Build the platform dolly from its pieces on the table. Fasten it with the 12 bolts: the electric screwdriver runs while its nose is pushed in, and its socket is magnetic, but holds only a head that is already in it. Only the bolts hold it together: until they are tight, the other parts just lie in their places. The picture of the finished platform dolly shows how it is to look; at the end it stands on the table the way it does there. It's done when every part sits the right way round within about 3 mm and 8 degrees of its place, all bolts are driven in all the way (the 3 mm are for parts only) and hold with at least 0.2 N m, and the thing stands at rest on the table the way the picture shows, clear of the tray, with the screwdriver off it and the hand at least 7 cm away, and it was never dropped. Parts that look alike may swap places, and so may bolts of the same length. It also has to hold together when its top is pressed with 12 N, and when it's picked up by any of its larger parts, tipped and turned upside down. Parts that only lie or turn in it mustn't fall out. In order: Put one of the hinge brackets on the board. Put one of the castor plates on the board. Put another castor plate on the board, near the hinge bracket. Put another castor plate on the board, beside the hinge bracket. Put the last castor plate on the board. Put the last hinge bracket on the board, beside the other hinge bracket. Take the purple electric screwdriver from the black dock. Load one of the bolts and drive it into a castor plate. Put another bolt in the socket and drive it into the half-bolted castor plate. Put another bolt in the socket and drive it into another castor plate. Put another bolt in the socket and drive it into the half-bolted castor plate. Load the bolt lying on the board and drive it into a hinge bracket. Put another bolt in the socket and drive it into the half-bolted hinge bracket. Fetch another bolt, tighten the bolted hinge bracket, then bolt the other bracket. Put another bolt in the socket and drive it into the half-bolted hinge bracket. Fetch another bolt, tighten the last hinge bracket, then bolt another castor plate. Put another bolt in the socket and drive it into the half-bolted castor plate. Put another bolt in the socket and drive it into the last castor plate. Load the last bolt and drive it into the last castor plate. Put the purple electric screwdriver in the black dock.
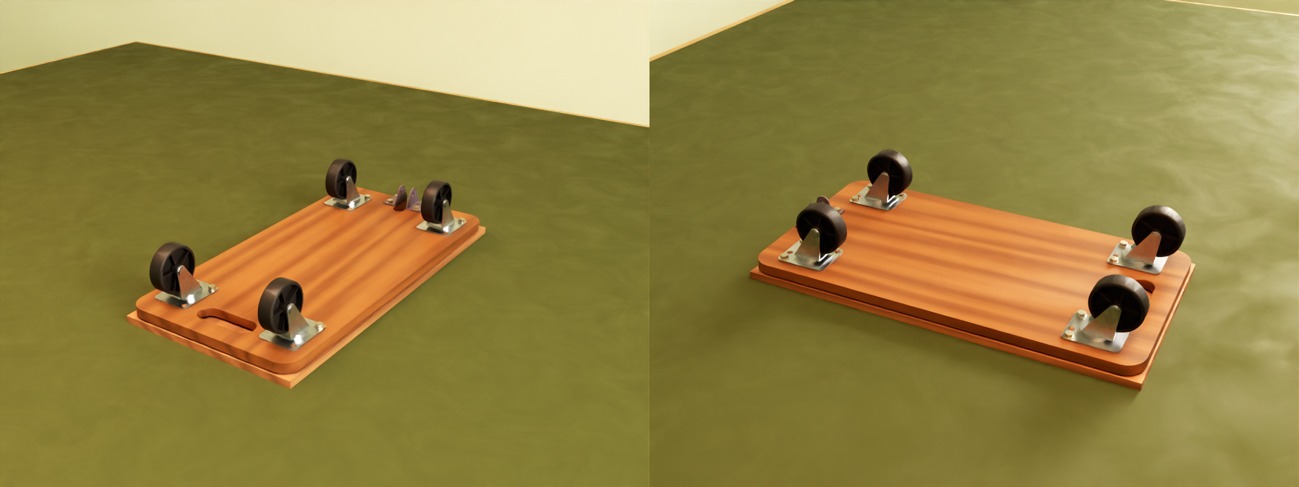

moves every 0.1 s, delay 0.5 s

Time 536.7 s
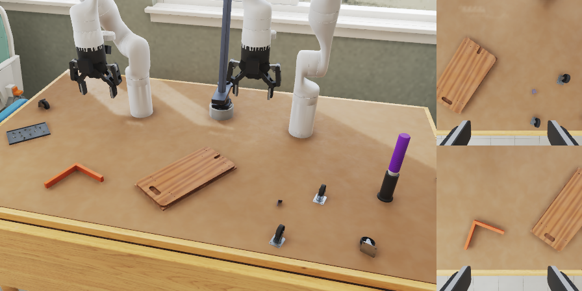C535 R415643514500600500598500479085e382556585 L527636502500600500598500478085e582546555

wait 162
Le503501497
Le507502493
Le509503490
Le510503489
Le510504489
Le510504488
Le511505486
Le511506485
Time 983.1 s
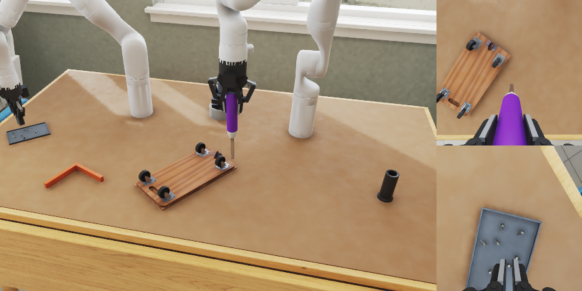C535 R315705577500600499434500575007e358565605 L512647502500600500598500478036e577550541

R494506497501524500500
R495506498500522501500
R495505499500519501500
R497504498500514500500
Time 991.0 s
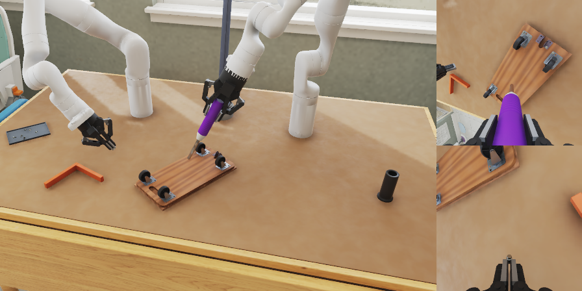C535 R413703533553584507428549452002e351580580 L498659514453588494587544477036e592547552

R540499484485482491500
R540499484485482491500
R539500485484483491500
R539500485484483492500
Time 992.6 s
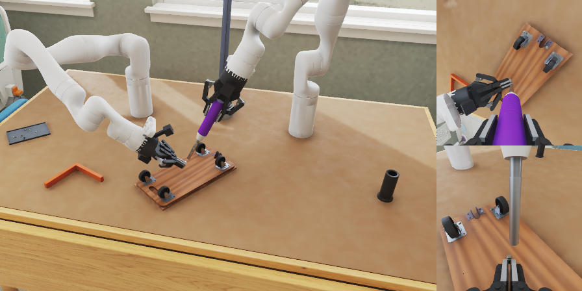C535 R472705511576564510513499401002e352622544 L498659514453588494586545477036e593547552

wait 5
L499503501
L498506502
L497509503
L496508503
L497507503
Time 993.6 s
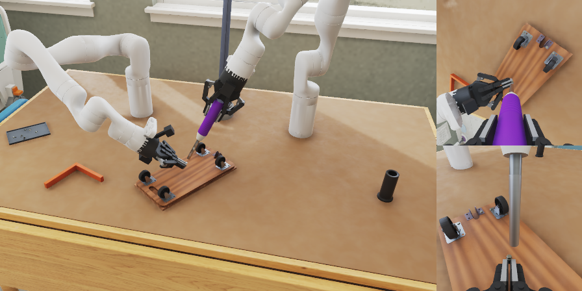C535 R473705511576564510513499401002e352621544 L498659514453588494586545477036e593547552

L498504500
L499503499
L498503500
L497505500
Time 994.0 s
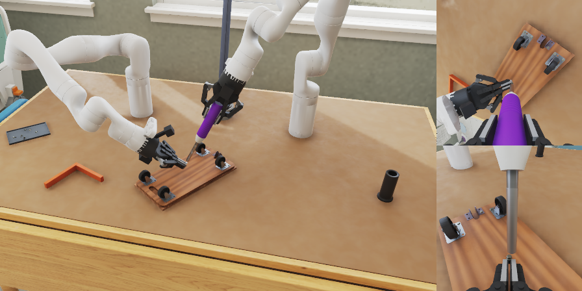C535 R473705511576564510513499401002e352621544 L497663515453588494586545477036e591548549

L496506500
L496504499
L498501500
L500498500
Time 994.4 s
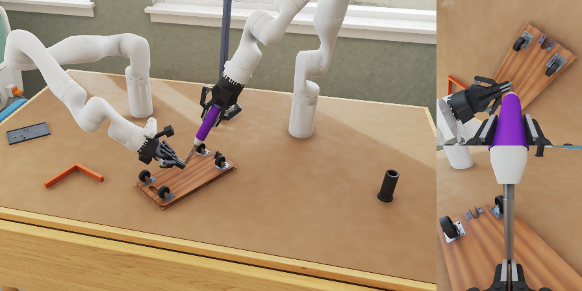C535 R472705511576564510513499401002e352621544 L496664515453588494586545477036e590548548

L501496501
L501496501
hold
L499499500
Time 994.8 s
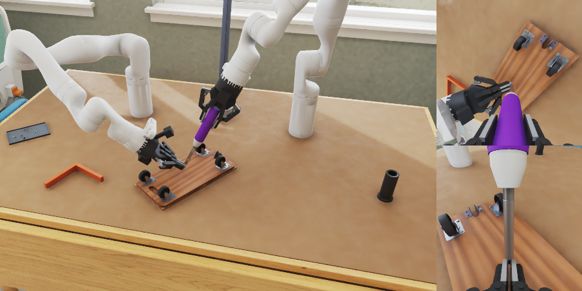C535 R472706511576565509513500401002e352621544 L495666515453588494587545477036e589548547

hold
hold
hold
hold
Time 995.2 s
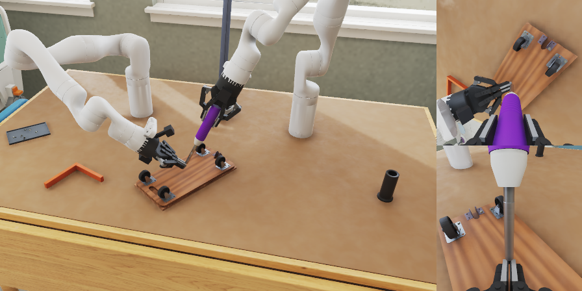C535 R473705511576564510513499401002e352621544 L496664516453588494587544477036e590548548

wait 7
R500500500500500500514
R500500500500500500506 L500499500
hold
L501499500
hold
hold
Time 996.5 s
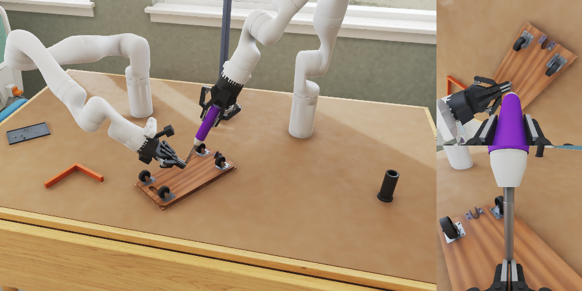C535 R472705511576564510513499401002e352622544 L496664515453588494587544477036e590548548

L501498499
R497497499 L502497500
R492494499 L503495501
R485491500501501501500 L504493504500500498500
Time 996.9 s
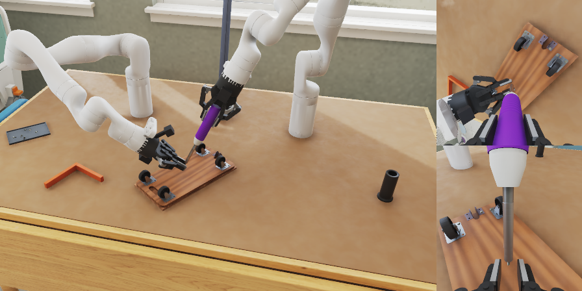C535 R473705511576564510513499401020e352622544 L496664516453588494586545477036e590548548

R478491504503503502497 L507491508500500495500
R469492509505506504500 L510488514501500490500
R463496514508508506500 L513487520502501486500
R460498518510510508500 L513487525502500483500
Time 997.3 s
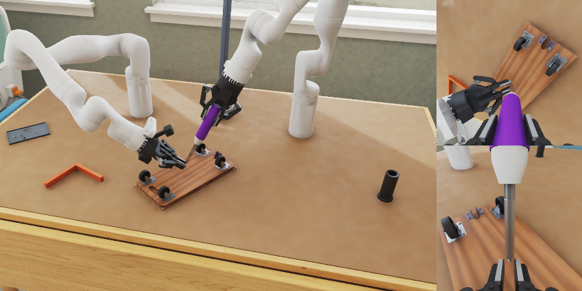C535 R472704511576564510513499401012e352621544 L496663516453588494586545477036e590548548

R459500521511511509500 L514489527502500482500
R456501521511513510500 L513492526502500482500
R454501522511514510500e495469533 L513497523502500484500
R452501523511514510500 L509507517501500488500
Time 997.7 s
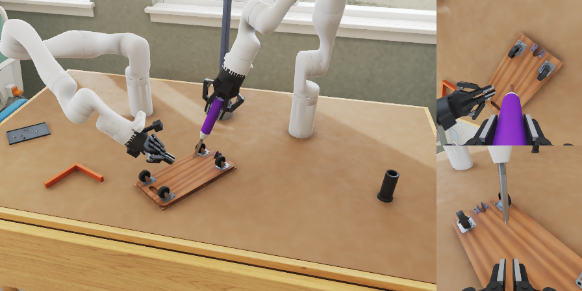C535 R461701514574567509507505400008e348616551 L500659520462592495591536478036e589546555

R452502524511514510500 L505516510501500493500
R452502524511515510500 L503521505
R452502525510515510500 L501521502
R453501524509516510500 L500516500
